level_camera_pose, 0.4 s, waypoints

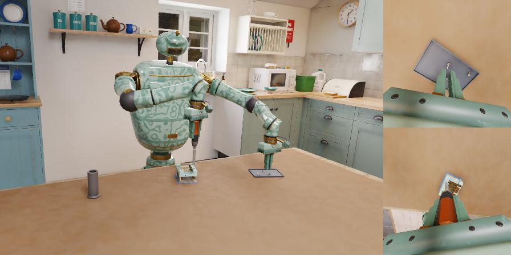R 28 338 1289, -3 100 2, -66 0 -75, 29. L 390 509 1396, 0 100 0, -87 0 -50, 8. Base. Camera 549, 1 23 97, 100 -4 0
R507585572497600502434500425029 L598627599500600500413500450008 B500500500

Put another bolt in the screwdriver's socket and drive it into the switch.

R507584572497600502434500425019 L597629598500600500414500449009
